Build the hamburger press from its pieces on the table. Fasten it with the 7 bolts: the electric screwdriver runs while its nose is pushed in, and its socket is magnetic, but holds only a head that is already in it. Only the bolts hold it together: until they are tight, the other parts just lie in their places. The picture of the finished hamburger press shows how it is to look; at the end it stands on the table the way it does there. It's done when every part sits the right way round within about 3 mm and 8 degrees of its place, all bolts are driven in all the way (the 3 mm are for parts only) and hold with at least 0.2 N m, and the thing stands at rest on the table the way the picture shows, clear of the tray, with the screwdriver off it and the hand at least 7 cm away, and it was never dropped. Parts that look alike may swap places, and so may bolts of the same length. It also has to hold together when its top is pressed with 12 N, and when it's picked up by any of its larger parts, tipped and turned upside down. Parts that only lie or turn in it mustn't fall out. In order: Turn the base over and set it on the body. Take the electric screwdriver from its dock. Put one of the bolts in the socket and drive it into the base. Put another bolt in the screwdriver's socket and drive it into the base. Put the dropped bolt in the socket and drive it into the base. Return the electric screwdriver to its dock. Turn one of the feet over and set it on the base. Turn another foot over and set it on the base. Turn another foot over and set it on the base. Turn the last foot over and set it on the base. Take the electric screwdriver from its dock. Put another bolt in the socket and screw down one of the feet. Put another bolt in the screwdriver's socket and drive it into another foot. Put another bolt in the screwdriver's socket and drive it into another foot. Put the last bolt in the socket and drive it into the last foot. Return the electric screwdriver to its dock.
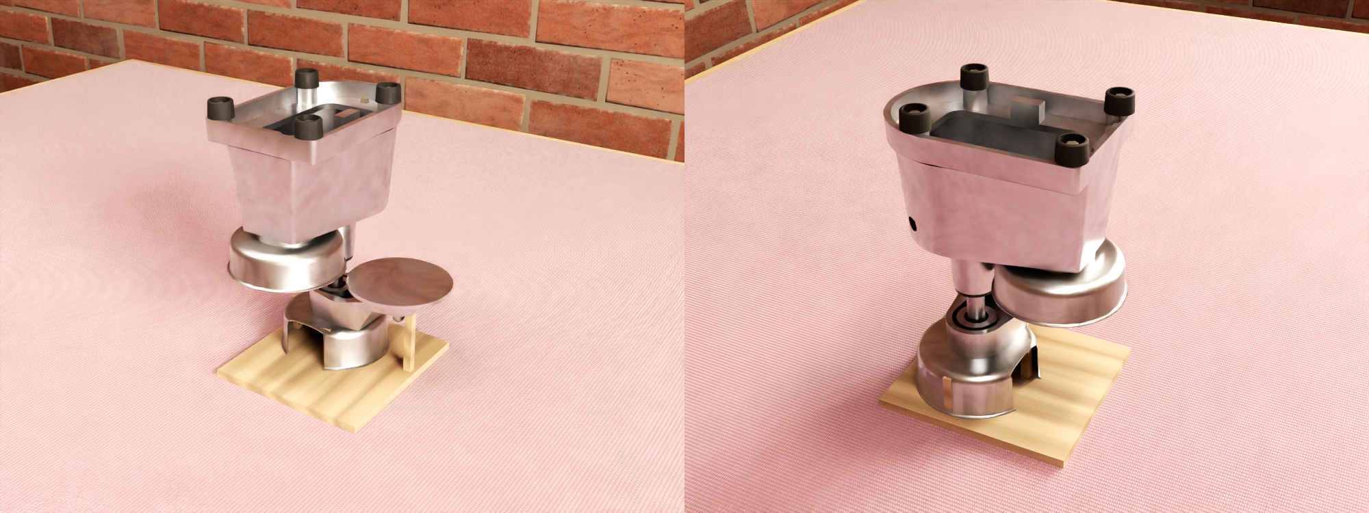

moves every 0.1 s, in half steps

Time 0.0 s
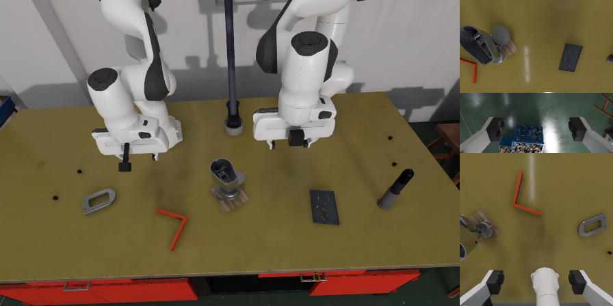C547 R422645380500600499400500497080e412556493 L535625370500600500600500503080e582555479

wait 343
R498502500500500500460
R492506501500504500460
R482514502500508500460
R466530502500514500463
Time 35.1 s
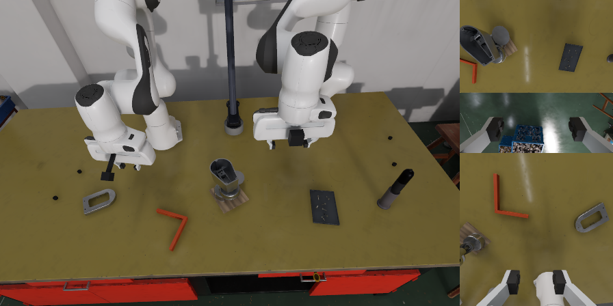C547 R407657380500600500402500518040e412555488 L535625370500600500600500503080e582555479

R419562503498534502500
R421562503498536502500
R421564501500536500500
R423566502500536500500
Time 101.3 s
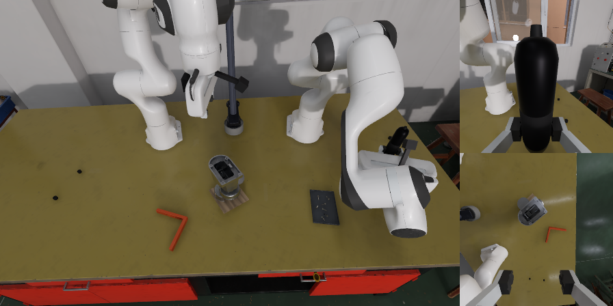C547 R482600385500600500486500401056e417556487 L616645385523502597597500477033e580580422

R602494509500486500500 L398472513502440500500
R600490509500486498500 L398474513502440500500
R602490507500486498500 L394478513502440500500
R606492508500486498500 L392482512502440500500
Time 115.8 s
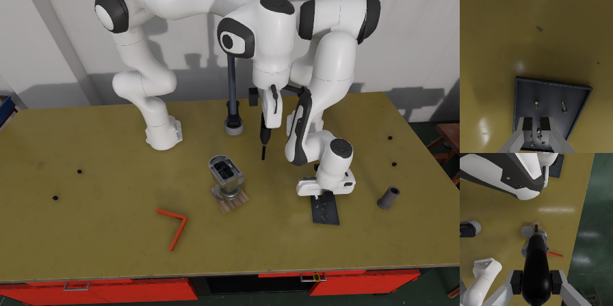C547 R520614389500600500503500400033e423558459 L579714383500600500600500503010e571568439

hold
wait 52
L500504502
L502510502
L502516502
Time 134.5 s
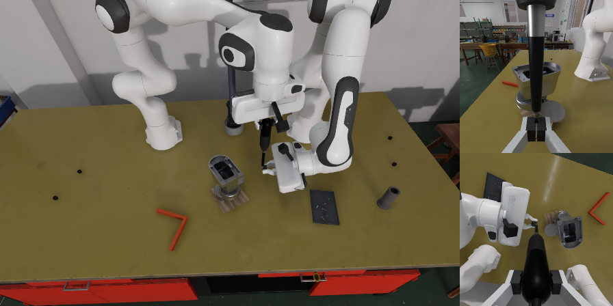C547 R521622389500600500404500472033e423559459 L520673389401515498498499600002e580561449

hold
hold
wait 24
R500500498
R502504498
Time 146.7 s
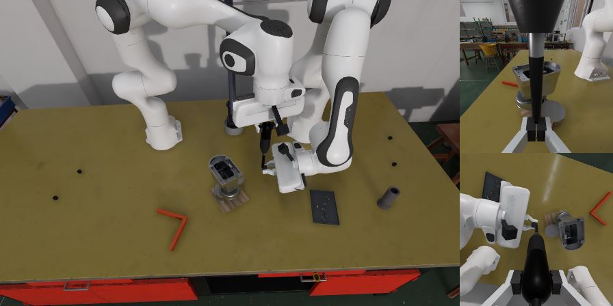C547 R521625389500600499404500472033e424559458 L520673389401515498498499600002e580561448

L500500500500500500512
hold
L500500500
hold
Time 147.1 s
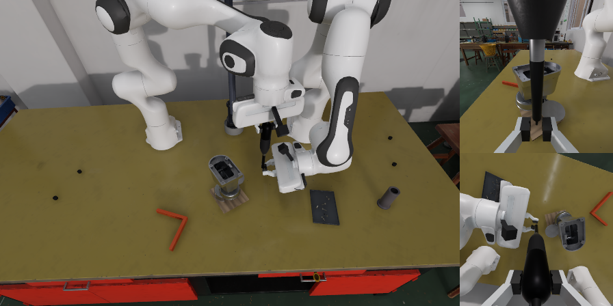C547 R521626389500600500404500472033e424559458 L520673389401515498498499600014e580561448

hold
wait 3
L504500500
L510498499
R500492500 L520498500496500500500
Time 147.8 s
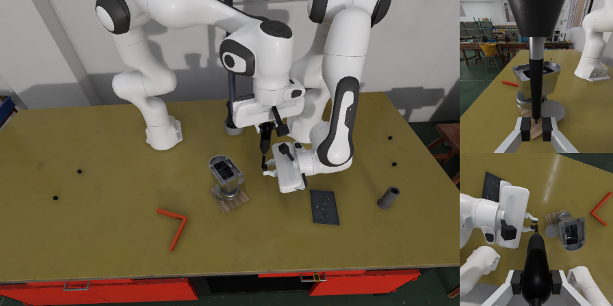C547 R521626389500600499404500472033e424559458 L521673389401515498497499600014e580561449

R500484500 L528496501492502499500
R496470502 L534498500483504494500
R489462505 L534502498471506489496
R473460509 L532506498459510485500
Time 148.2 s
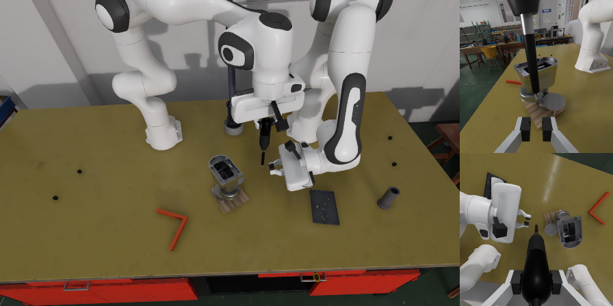C547 R520622389500600499404500472033e423558460 L527673389402518498499509600014e582560451

R454464515 L528508499452512483500
R431470521 L526508499448514480500
R413480525e483490605 L526510499448516478500
R402490528 L528512497448518478500
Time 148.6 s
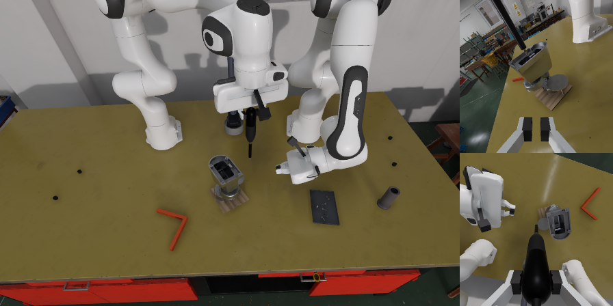C547 R507615393501600500404501472033e419556476 L534675388405531499514546587010e583559455

R402496530 L530512499448518480500
R404504528 L530512499448520480500
R411510526 L530512499450522480500
R425518524 L530514499452524479500
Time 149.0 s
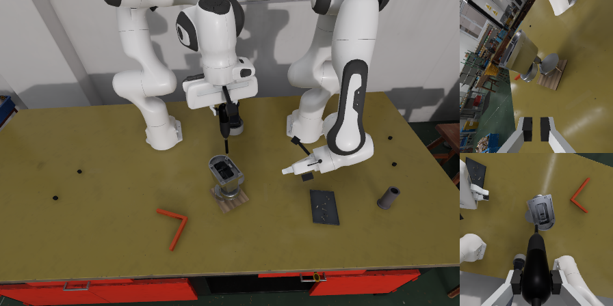C547 R487616399501600499404500472033e415557496 L540677388410543498534572560010e584558458

R442522518500500502500 L530514499452526479500
R465524510 L530516499454528481500
R483522504 L530516497454530481500
R498520502 L532516498454530479500
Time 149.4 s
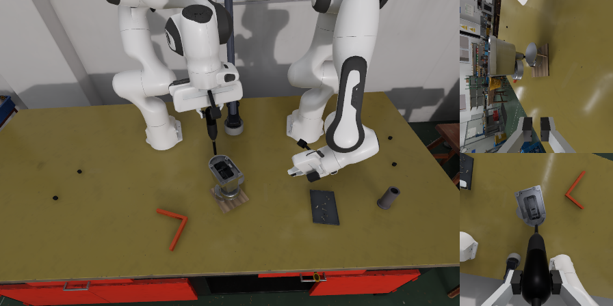C547 R479621402500600499404500472033e413559503 L547681388417555499553581524010e584557460

R502516500 L530514497456532479500
R502512500 L530516499458534481500
R500508500 L530518499458536481500
L532518500460536480500
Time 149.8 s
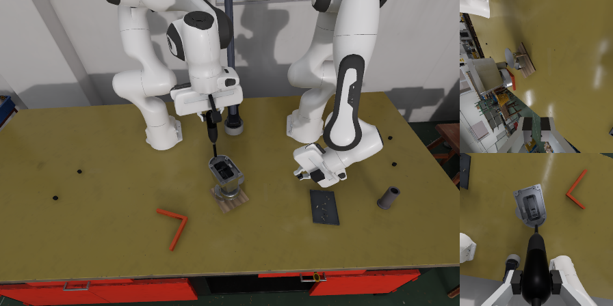C547 R479624402500600499404499472033e413559502 L553684388425566499565574483010e585557461

L534518498460538480500
L534518500462540480500
L532520501464540480500
L530520499466542480500
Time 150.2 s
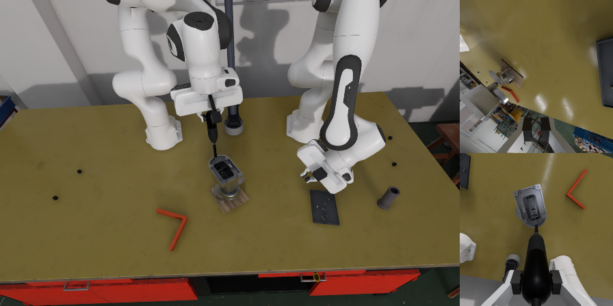C547 R479624402500600499404499472033e413559502 L559687387433575499565557449010e585557461

L530520499466544480500
L530520499468544480500
L530520499470544481500
L530522499472546481500
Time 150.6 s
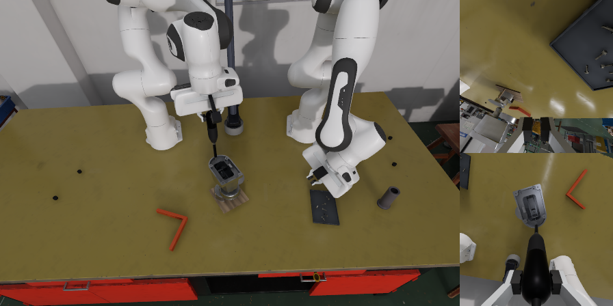C547 R479624402500600499404499472033e413559502 L567692387446584500546529416010e584557459

L530522499472548481500
L530522501474548481500
L528520501476550481500
L526520499478550481500
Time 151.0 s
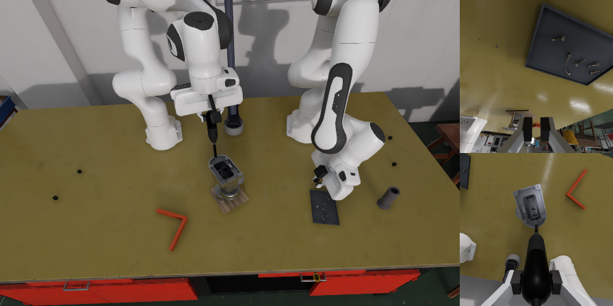C547 R479624402500600499404499472033e413559502 L573696387457590500515507401010e584558457

L526520499478550481500
L524522499480552482500
L524520499482552482500
L524520499484552480500
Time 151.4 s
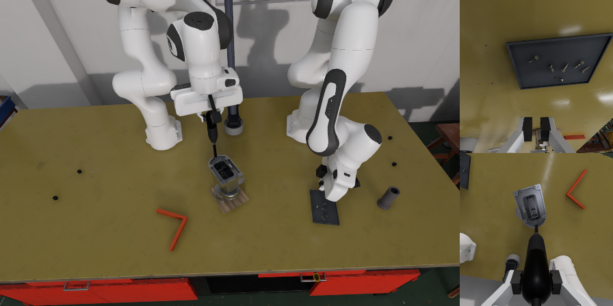C547 R479624402500600499404499472033e413559502 L578700387469595500476493403010e584559453

L526522499486552480500
L522522498488554481500e488510477
L522524500490554483500
L518522500490554483500
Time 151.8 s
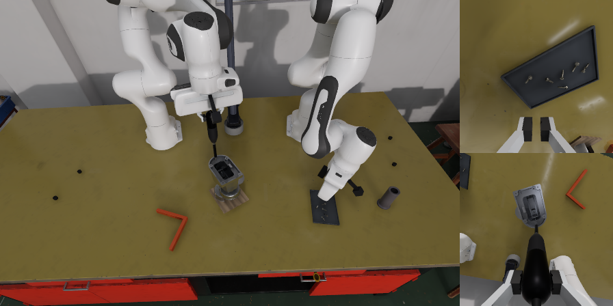C547 R479624402500600499404499472033e413559502 L583705387482598501439490421010e582561449

L520522500492554481500
L516522498494554481500
L516526498496550483500
L512526497497538488500
